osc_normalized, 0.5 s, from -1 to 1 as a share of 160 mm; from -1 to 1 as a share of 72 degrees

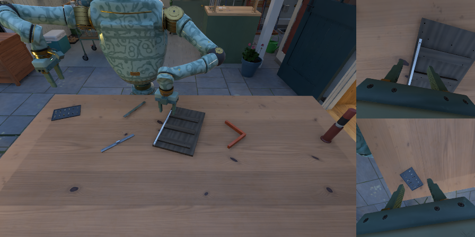R 407 -302 246, 0 0 -100, 100 0 0, 60. L 418 209 72, 0 0 -100, 29 96 0, 62. Base. Camera 1120 262 690, -72 1 -69, 0 100 1

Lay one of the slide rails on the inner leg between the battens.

[-0.054, 0.242, -0.114, 0.009, 0.012, 0.086, -0.08, -0.008, 0.144, 0.195, 0.000, 0.000, 0.000, -0.13, 0.000, 0.000, 0.000]
